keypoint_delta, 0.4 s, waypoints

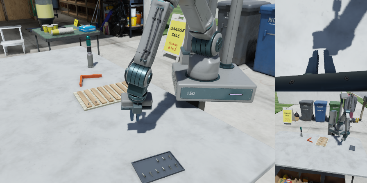R -12 486 749, -7 94 32, 99 4 11, 11. Base. Camera 556, 0 44 90, 100 0 0

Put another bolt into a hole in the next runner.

R582529330457449566453447581 B500500500
